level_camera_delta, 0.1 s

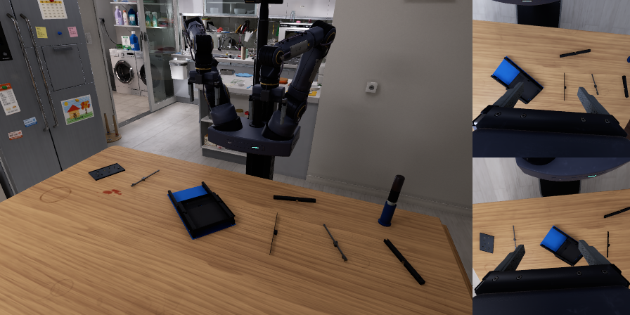R -128 324 1158, 0 100 0, 93 0 -37, 110. L 123 343 995, 0 100 0, 93 0 -38, 110. Base. Camera 723, 1 46 89, 100 -3 0

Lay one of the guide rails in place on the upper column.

R502499501 L502500501 B505495500
